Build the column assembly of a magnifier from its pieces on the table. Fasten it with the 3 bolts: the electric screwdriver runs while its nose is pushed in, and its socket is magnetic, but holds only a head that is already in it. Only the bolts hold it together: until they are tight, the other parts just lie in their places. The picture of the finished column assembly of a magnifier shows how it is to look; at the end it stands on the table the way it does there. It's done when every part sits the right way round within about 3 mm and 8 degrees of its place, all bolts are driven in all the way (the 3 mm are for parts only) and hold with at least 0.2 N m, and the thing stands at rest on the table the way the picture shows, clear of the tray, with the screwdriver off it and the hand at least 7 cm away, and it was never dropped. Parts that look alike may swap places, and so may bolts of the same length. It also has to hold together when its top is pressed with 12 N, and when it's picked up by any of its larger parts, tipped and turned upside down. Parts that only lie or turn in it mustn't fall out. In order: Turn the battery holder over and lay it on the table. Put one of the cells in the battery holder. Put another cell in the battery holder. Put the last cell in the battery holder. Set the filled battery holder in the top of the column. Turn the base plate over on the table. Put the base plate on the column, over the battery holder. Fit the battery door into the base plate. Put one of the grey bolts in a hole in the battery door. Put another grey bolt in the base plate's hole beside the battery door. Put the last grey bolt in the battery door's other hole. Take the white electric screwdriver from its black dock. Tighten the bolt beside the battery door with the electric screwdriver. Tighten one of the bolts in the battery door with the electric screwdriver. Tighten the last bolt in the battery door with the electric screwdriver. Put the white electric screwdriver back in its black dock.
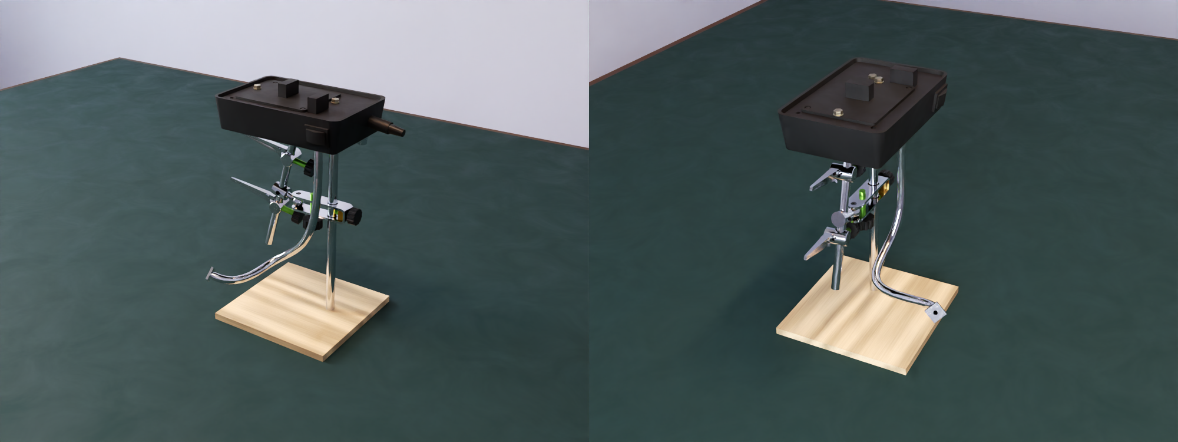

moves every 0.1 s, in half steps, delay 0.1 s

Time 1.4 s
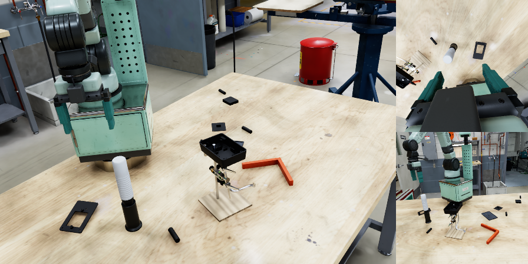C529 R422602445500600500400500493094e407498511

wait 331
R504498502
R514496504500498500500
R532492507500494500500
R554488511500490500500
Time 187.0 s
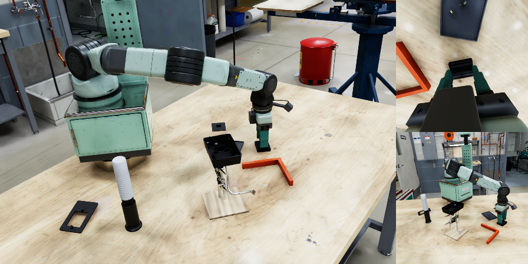C529 R539676535500600505496495600049e480583487

R500508498
R500506498
R500504498
hold
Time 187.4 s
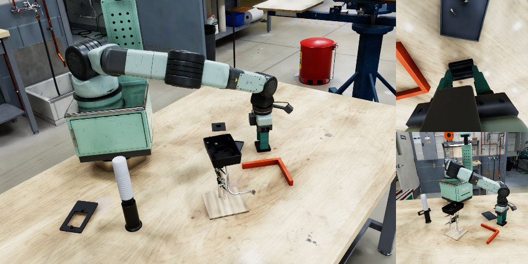C529 R539677535500600505496495600049e480584487

R500502500
hold
hold
hold
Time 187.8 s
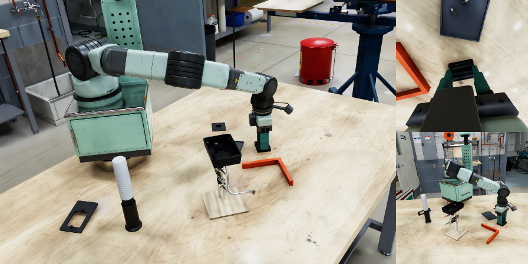C529 R539677535500600505496495600049e480584487

hold
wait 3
R500500500498500500500
R500502500494500500500
R500502500492500500500
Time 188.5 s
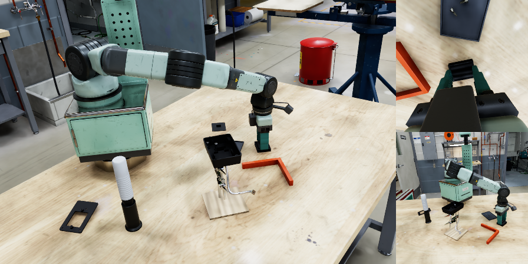C529 R539677535500600503496497600048e480584488

R500502500494498500507
hold
R500504500498500500500
hold
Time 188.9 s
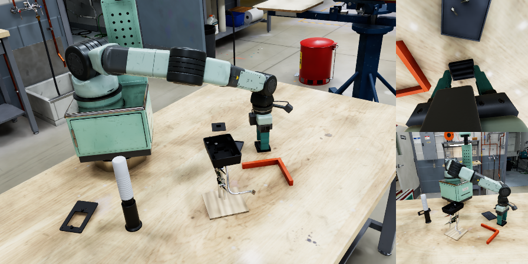C529 R539678535500600500495500600055e481583489

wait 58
R500498500
R500492500
R500484500
R500474500
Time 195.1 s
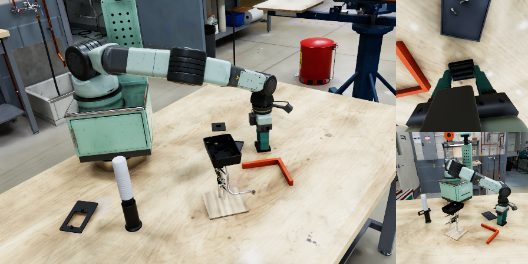C529 R539677535500600500495500600055e481582489

R500466500500502500500
R500464500500506500504
R500472502500516500500
R500478500500526500503
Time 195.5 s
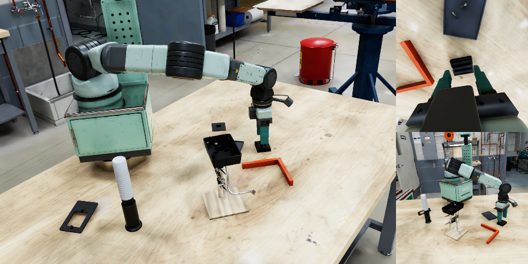C529 R539670535501600500499500600059e480577489

R498488500500536500500e498494498
R500494500500544500500
R500498500500548500500
R500498500500550500503
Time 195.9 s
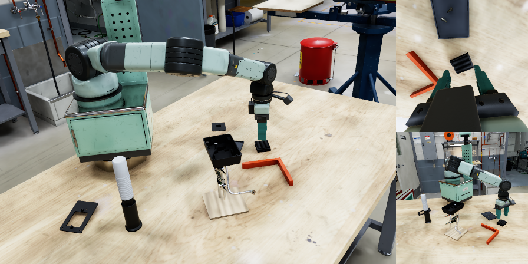C529 R539667535500600500528500596058e480575489

R500498500500550500500
R500498500500552500500e500498502
R500500500500550500500
R500500500500550500500
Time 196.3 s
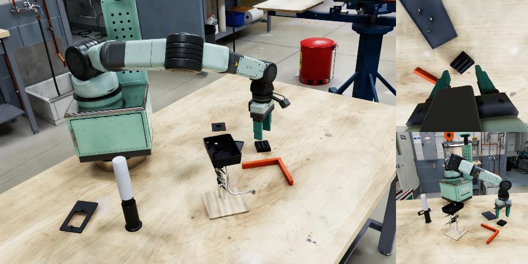C529 R539667535500600500562500579061e480574489

R500498502500550500500
R500498500502550500500
R500498500502550500500
R500500498500550500500e500496502
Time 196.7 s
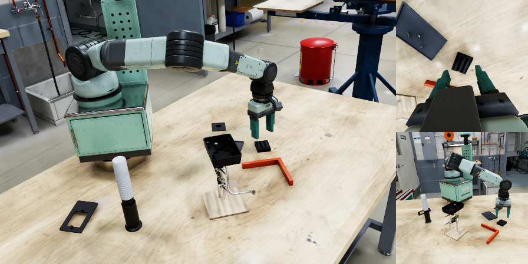C529 R539667535500600500586500550061e481572490

R500500500500548500500
R500502500500546500500
R500506502500540500500
R500512502500532500500
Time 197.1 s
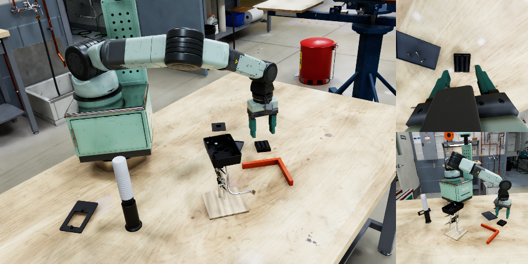C529 R539667535500600500598500517061e481571491

R500520500500520500500
R500524500
R500520500500502500500
R500514500e502516498
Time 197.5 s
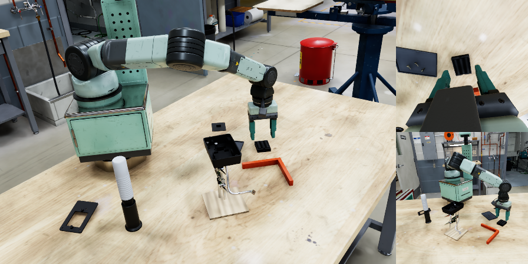C529 R539671535500600500600500505061e482573492

R500508500
hold
R500500500
hold
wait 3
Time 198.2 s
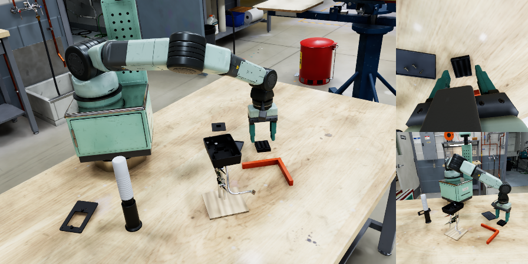C529 R539673535500600500600500505061e482575492

hold
R500504500
R500508500
R500514500
R500520500
R500522500
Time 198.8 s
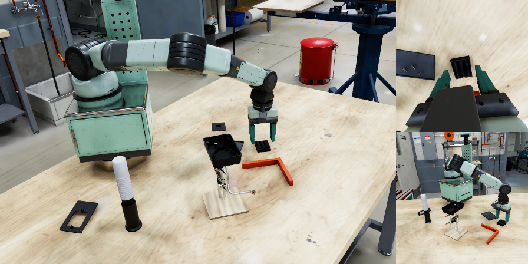C529 R539675535500600500600500505061e482577492

R500520500
R500514500
R500508500
hold
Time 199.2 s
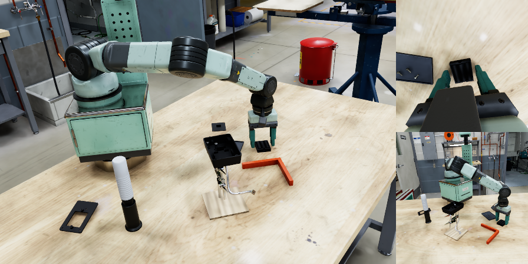C529 R539679535500600500600500505061e483579493

hold
R500500500500498500493
hold
hold
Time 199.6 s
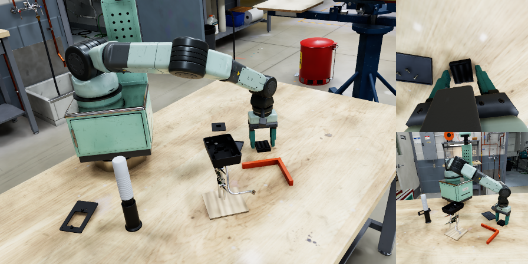C529 R539679535500600500600500506056e483579493

R500500500500500500493
hold
R500500500500500500493
hold
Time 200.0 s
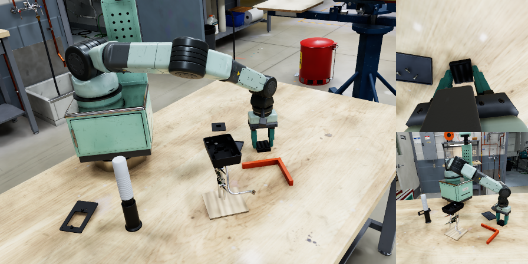C529 R539679535500600500600500506047e483579493

hold
hold
R500500500500500500493
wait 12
R500498500
R500492500
R500482498500502500500
R500472498
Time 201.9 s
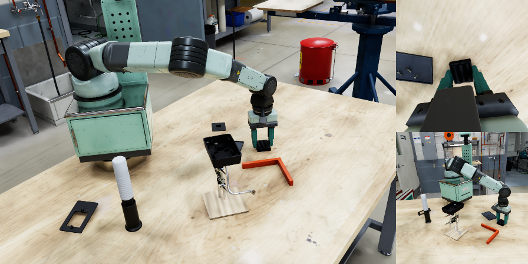C529 R539677535500600500600500505047e482577492

R498464494500506500500
R496458488500514500500
R494458478500522500500
R491458470500530502500e482470478
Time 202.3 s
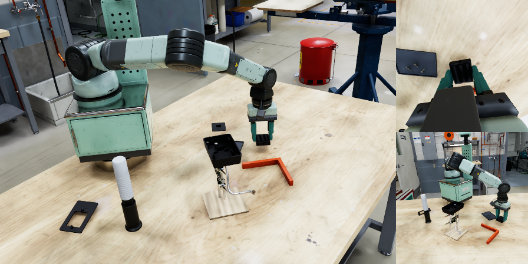C529 R538669532500600500600500495047e480570490

R489460466500534502500
R489462464500536500500
R489462466500536500500
R487462464500538500500
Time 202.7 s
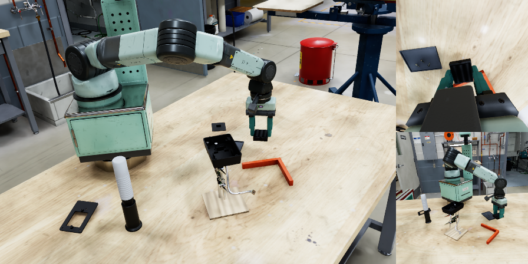C529 R536660525500600500595500469047e475563485

R487462464500538500500e474470478
R487462464500538500500
R487462466500538502500
R485464466500536502500
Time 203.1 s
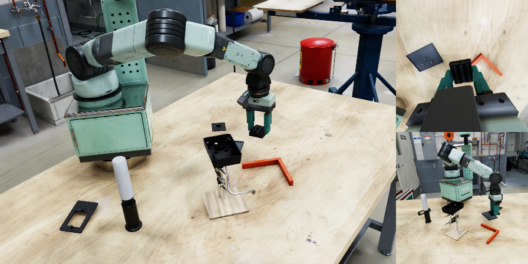C529 R533652517500600500582500443047e470556481

R485462464500538500500
R485462466500538500500
R485462464500538500500e472472486
R485464466500536500500
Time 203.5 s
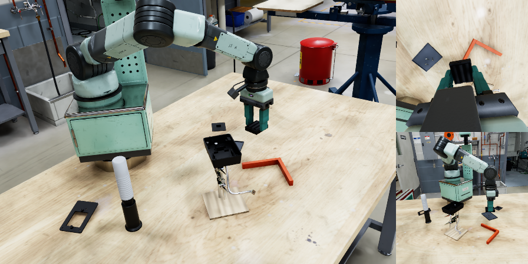C529 R530644510500600500563500422047e464549479

R485462464500538500500
R485462464500538500500
R485464466500536502500
R483464466500536502500
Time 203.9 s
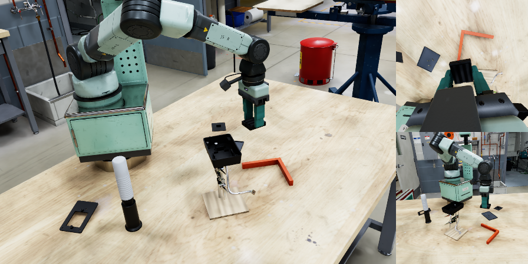C529 R527636502500600500538500408047e457542477

R483464466500536500500
R483462464500538500500
R483464466500538500500e470476495
R483464466500538500500
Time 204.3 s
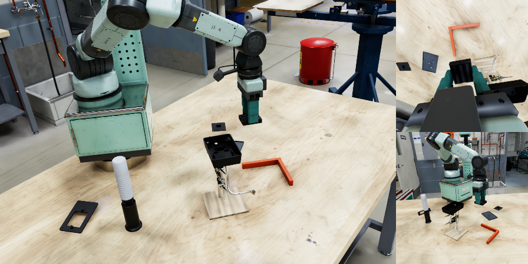C529 R523628494500600500511500401047e451536476

R483464466500536500500
R483466466500536500500
R483470468500536500500
R483474468500538500500
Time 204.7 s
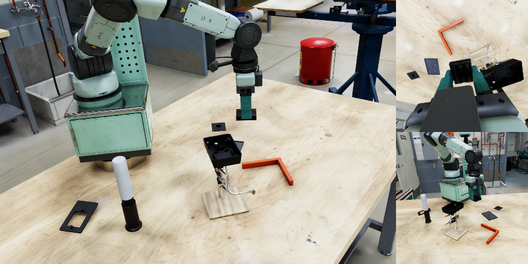C529 R520620487500600500483500401047e445530477

R481480468500538500500
R481484468500538500500
R481490468500538502500
R481496468500536500500e484494496
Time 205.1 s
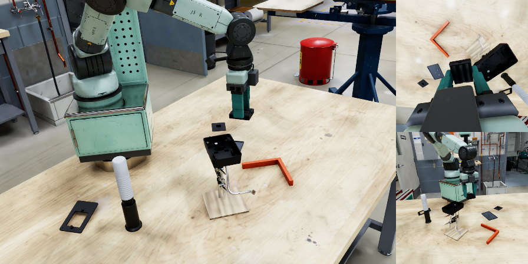C529 R516617480500600501456500410047e441526478

R481500468500538500500
R481500468500538500500
R479502466500538500500
R479504468500536500500
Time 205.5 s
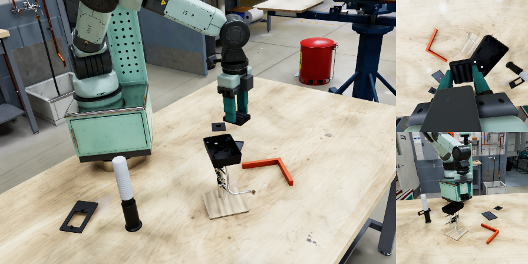C529 R511617473500600501432501427047e437524477

R479508470500536500500
R479508470498538500500
R479508470500538500500
R479508468500538500500
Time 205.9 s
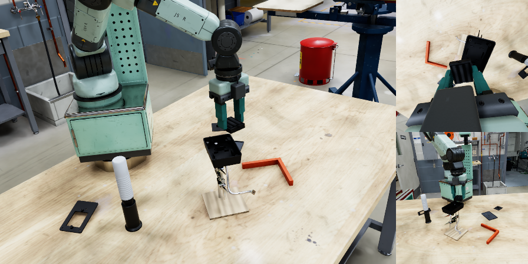C529 R507619467500600500414500449047e435523478

R479512470500536500500e488500492
R480514472500536500500
R482518476500530500500
R486522480500522500500
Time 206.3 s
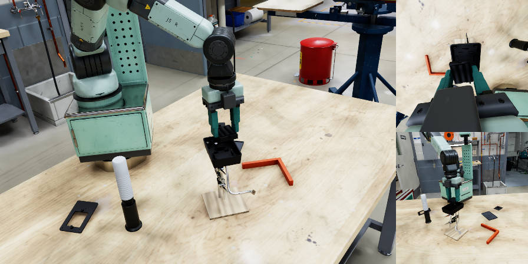C529 R503622460500600500404500472047e433523477

R490524488500516500500
R496522494
R500518498
R500512498
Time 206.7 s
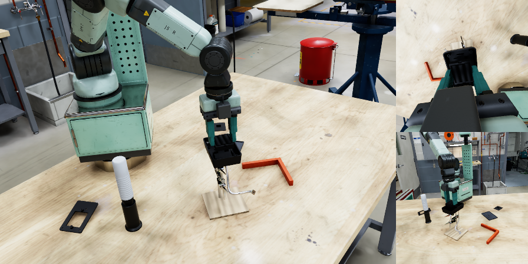C529 R501627459500600500402500479047e434525475

hold
hold
R500500500
hold
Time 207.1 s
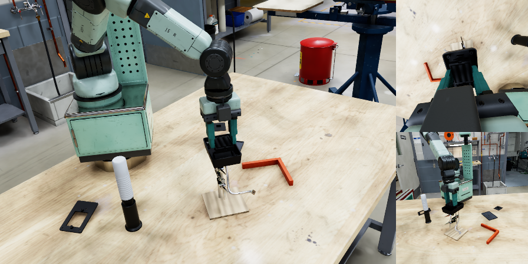C529 R501627459500600500402500479047e434525475

hold
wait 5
R500502500500502500500
R500506500
R500510500
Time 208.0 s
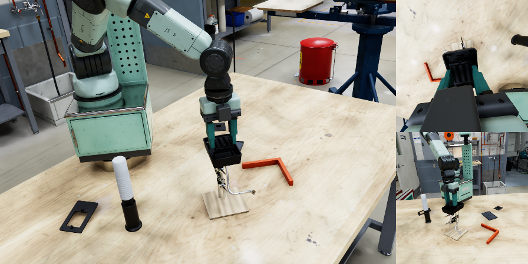C529 R501628458500600500402500480047e434525475

R500512498500500502500
R500512500
R500510500
R500508500
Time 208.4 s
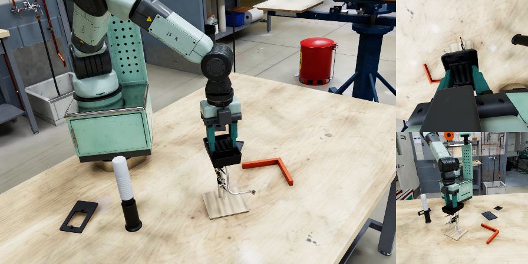C529 R501630458500600500402500480047e436527474

R500508500
hold
hold
hold
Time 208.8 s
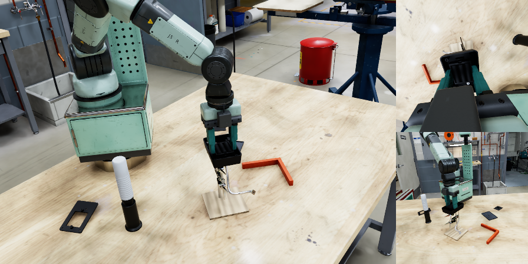C529 R501631458500600500402500480047e436527474

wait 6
R500500498502500500500
hold
hold
hold
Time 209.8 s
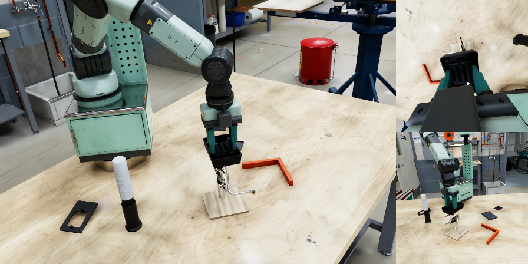C529 R501631458500600501402500480047e436527474

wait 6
R500502500
hold
R500502500
R500502500
R500504500
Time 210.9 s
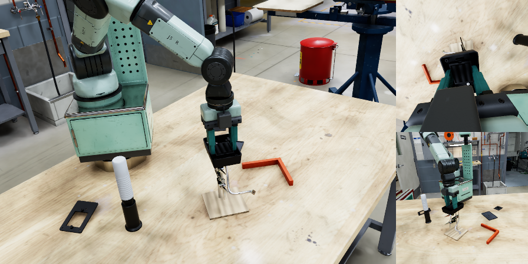C529 R501632458500600501402500480047e436528473

hold
R500502500
hold
R500502500
R500502500
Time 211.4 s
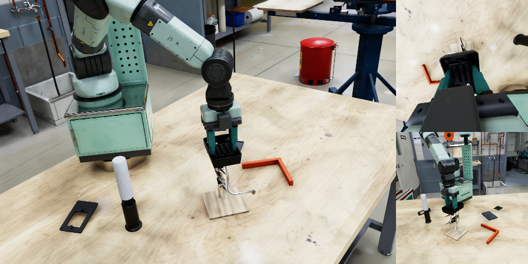C529 R501633458500600501402500480047e436528473

R500502500
R500502500
R500502500
R500502500
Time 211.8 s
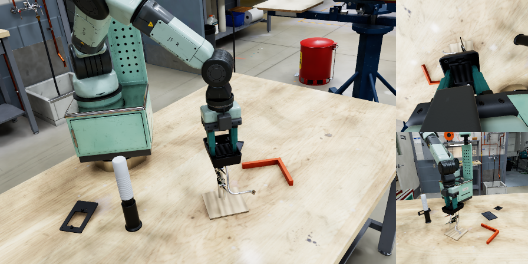C529 R501633458500600501402500480047e436528473

hold
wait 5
Re537474547
hold
R500502500500500500514
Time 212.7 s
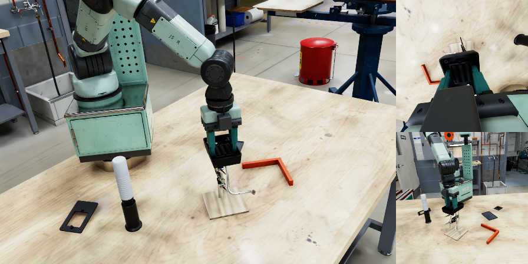C529 R501633458500600501402500480047e441525479

R500502498500500500504
hold
hold
hold
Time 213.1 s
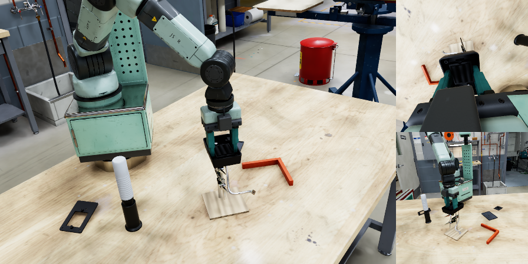C529 R501633458500600501402500480051e441525479

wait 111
R500496500
R500490500
R500480500
R498472498
R492464496
